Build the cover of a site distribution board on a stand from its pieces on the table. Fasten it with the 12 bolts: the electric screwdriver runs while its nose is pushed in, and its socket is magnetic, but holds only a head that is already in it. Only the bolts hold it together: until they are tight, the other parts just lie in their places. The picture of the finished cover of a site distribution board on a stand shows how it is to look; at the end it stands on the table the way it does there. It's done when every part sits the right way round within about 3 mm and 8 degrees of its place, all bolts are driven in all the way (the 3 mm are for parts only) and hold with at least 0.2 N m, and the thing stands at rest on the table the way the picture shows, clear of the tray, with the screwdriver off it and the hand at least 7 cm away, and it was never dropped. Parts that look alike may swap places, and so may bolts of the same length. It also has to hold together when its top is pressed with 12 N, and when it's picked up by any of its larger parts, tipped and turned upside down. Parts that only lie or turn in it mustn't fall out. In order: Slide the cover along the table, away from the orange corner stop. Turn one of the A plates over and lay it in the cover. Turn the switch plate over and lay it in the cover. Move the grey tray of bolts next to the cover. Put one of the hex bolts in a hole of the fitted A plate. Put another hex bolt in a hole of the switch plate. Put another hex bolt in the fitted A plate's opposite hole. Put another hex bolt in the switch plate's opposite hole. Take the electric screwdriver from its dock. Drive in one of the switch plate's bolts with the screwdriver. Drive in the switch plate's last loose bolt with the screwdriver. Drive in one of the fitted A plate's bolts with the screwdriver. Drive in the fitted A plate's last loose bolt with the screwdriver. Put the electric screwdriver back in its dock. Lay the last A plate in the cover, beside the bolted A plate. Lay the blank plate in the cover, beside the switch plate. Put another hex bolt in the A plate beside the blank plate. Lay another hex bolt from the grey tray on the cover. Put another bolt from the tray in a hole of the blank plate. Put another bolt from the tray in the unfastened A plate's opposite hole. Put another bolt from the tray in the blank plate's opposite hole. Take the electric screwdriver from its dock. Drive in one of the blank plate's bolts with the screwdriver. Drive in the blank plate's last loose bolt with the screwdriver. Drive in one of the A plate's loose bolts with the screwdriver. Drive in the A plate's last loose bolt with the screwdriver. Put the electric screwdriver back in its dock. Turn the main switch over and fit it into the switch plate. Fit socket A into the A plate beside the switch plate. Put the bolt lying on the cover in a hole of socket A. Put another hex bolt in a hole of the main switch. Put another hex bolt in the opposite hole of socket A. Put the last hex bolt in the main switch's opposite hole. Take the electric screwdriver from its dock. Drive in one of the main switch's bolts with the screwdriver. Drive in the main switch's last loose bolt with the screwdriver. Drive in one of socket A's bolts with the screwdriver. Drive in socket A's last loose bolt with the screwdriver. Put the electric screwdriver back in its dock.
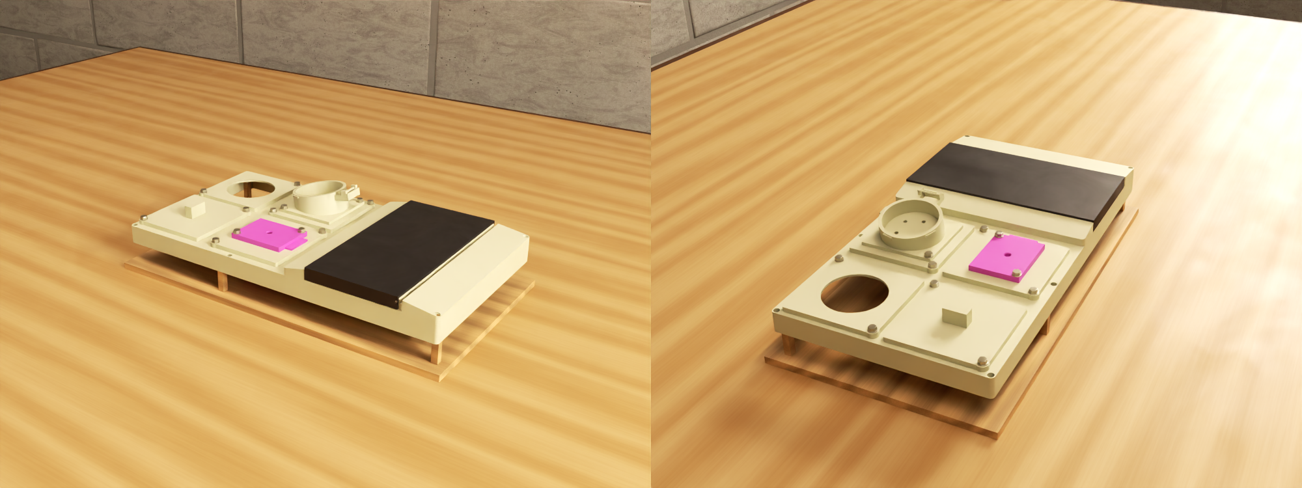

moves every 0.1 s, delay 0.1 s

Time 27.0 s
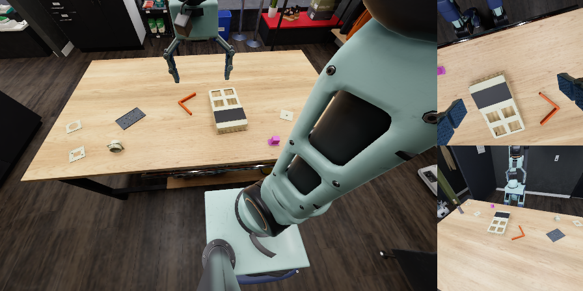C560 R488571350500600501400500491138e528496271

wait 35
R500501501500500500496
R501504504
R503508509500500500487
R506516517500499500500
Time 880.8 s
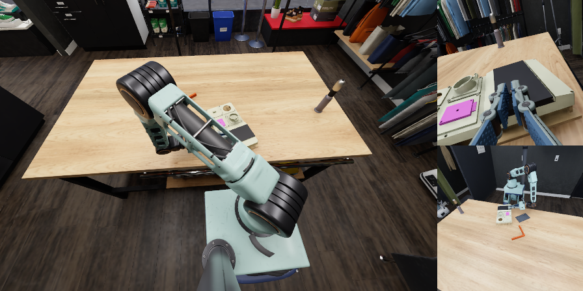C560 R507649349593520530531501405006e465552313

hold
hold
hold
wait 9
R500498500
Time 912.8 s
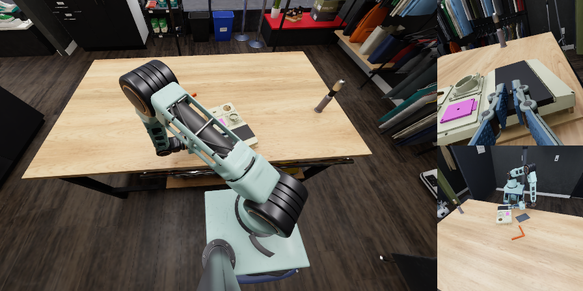C560 R507649349592519533533501406011e466552314

hold
hold
hold
hold
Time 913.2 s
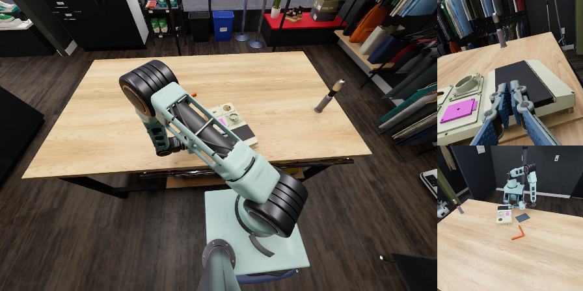C560 R507649349592519533533501406005e466552314

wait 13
R500499500
R500496500
R500492501499500502500
R499487504498500506500
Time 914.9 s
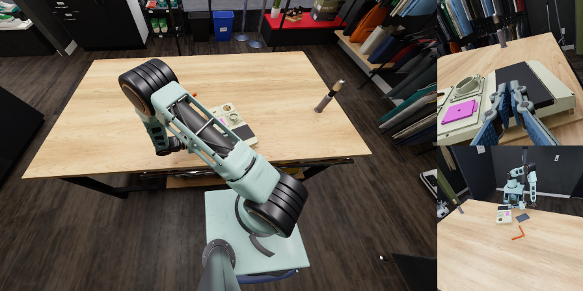C560 R507648349592519533533501406005e466551314

R498483509496501511500
R498483516493501519500
R497487521491502527500
R496493524490502532500
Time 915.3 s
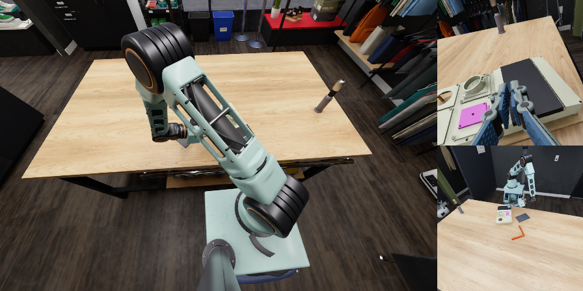C560 R506642355586542530533500406005e476536314

R494497525489502533500
R494500525489501533500
R494501526489501534500
R495501525490501534500
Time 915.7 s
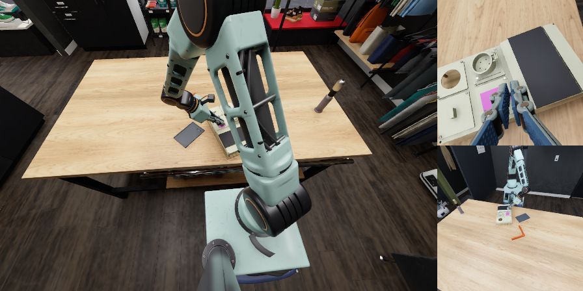C560 R503641365555582517530500405005e501517314

R494500525491502533500
R495500523491502531500
R495503519493501526500
R496508513495500518500
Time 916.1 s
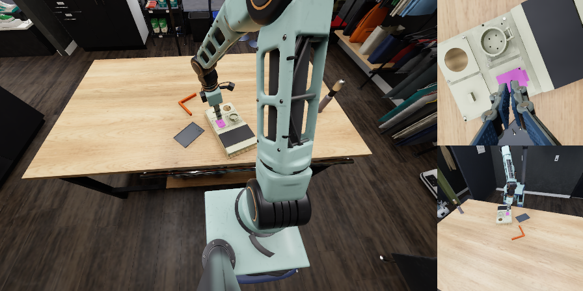C560 R501641375512599503528500404005e524513316

R498510507497500510500
R499509502
R500507500
hold
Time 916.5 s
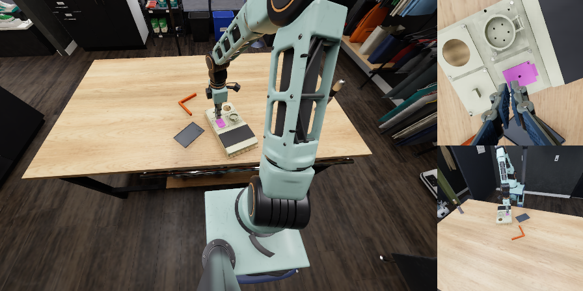C560 R500644378499600500528500404005e533516321

hold
hold
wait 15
R499502500
R500504499
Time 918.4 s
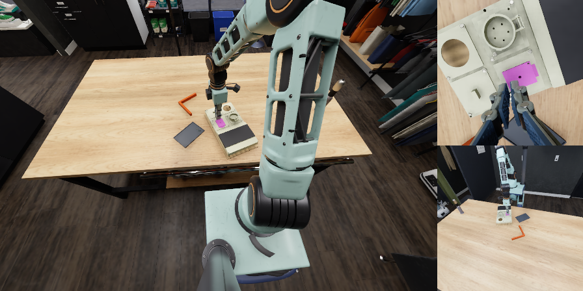C560 R500645378499600500528500404005e533516321

R500504499
R500504499
R500504499
hold
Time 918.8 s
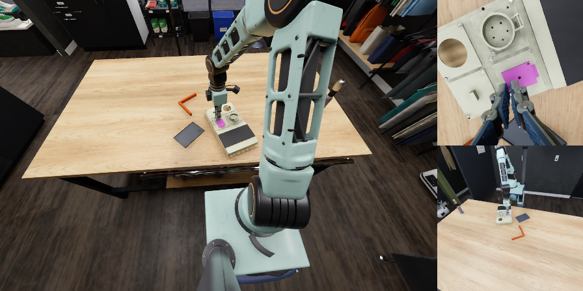C560 R500646378499600500528500404005e532517322

R500502500
R500502501
R500500500
hold
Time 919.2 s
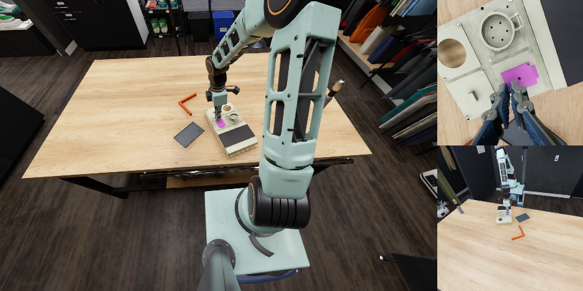C560 R500647378499600500528500404005e532517322

hold
hold
hold
hold
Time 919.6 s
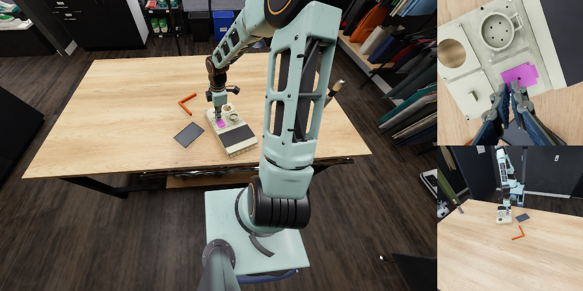C560 R500647378499600500528500404005e532517322

hold
R500500501
R500501501
R500502501
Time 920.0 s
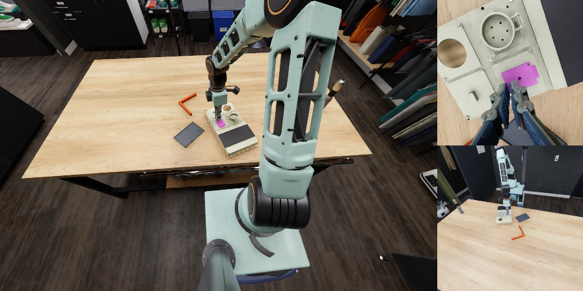C560 R500647378499600500528500404005e532517322

R499502501
R499502500
hold
R500502498
hold
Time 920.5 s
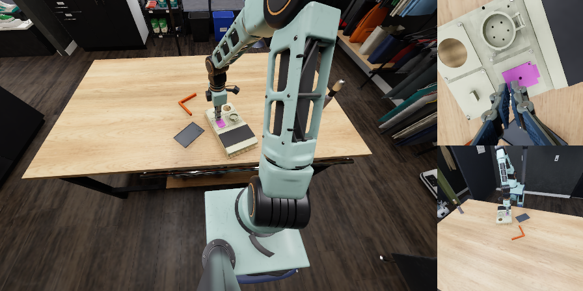C560 R499647378499600500528500404005e532517322

R501502498
R501501500
R502500501
R501501501
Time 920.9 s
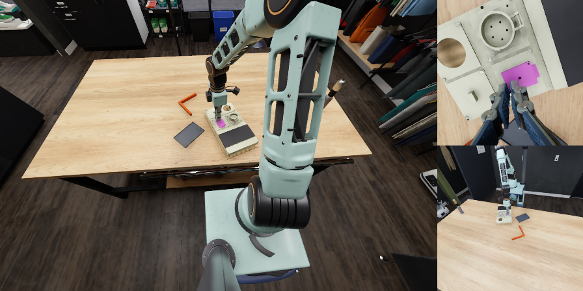C560 R500647378499600500528500404005e532517322

R501502501
R500502501
hold
R500501500
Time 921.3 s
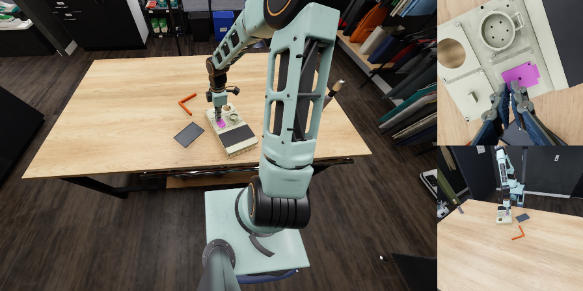C560 R500648378499600499528500404005e532518323

R500502500
hold
R500502500
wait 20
R500502500500500500514
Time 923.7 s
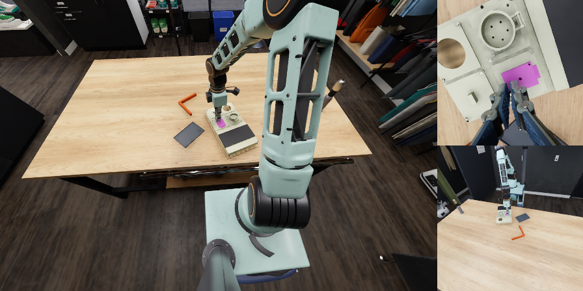C560 R500648378499600500528500404005e532518323

R500502500500500500505
hold
hold
R500497499500500500508
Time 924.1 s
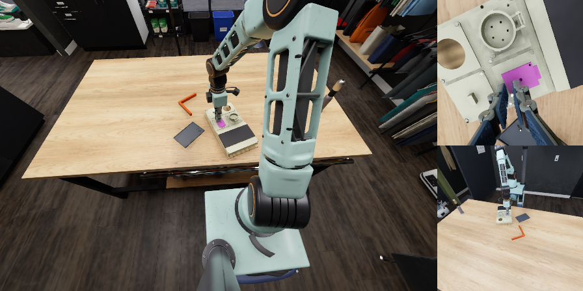C560 R500649378499600500528500404011e532518323

R500492499
R500488500500500500515
R499487500
R500491500
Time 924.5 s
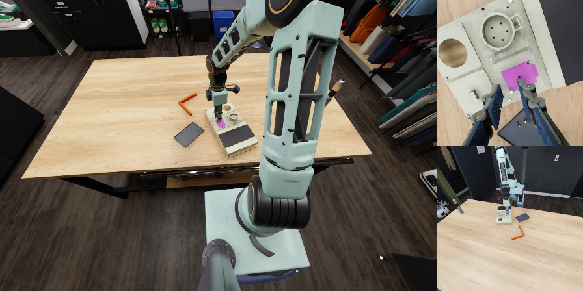C560 R500645378499600500528500404026e533516321

R500496500
hold
hold
hold
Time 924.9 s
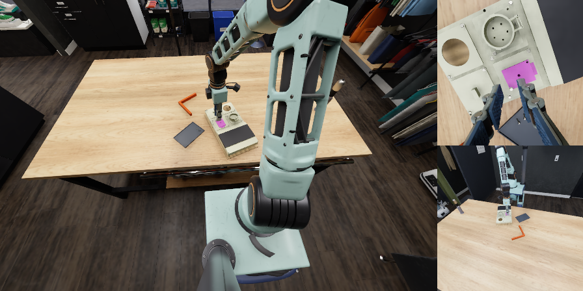C560 R500643378499600500528500404026e533515320

hold
hold
hold
hold
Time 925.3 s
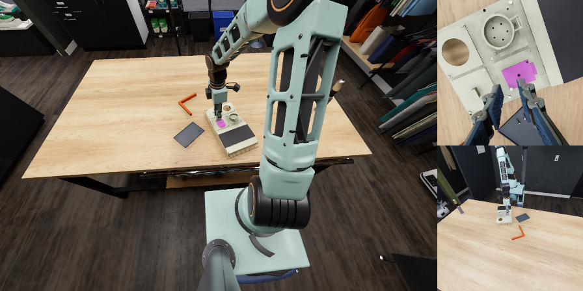C560 R500643378499600500528500404026e533515320

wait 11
R499498500
R498497500500501500504
R491498498500502500500
R483501496500503500503
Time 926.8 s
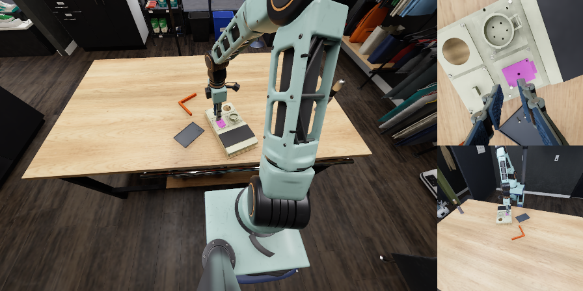C560 R499643378499600500527500404027e533515320

R473506495500505500500
R467511495500506500500
R463514494500507500500
R462515492500507500500
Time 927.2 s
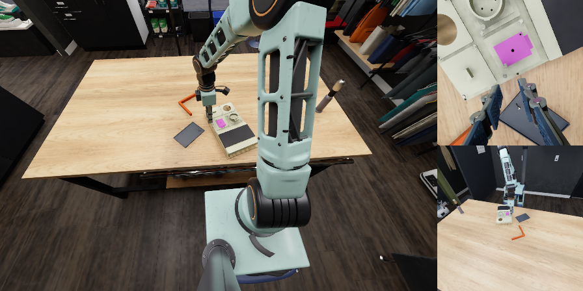C560 R489645376499600500520500402030e526517322

R464516491500507500505
R467517493500506500500
R476516495501504500500
R485515496501503501497
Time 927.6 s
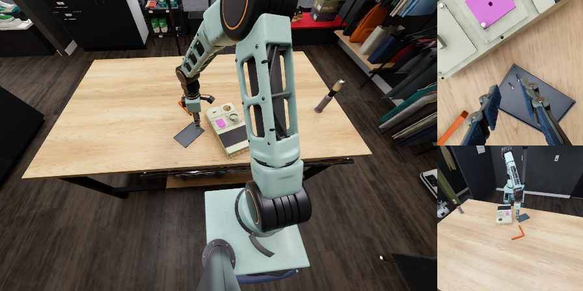C560 R472653372500600499510499400035e516522325

R492511498
R496508500
R499504501500500500500
hold
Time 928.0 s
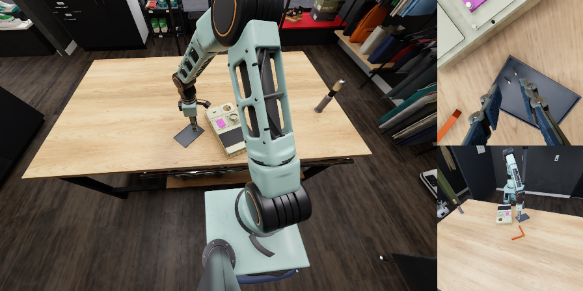C560 R468658371499600500508500400032e512525327

hold
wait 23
R500500500500500500490
R500501500500499500500
R500503500500498500479
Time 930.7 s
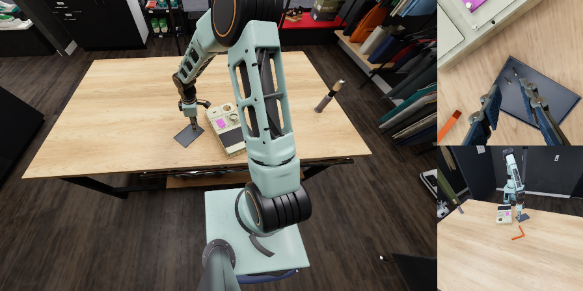C560 R469658372499600500507500400032e512525327

R500504500500497500500
R500504500500497500500
R500504500
R500503500
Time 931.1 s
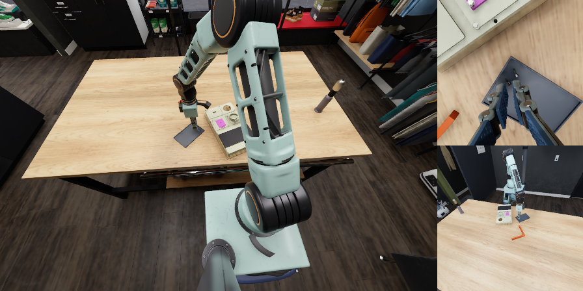C560 R469659371499600500511500401011e512526328

R500503500
R500503499
R500503500
R500504500
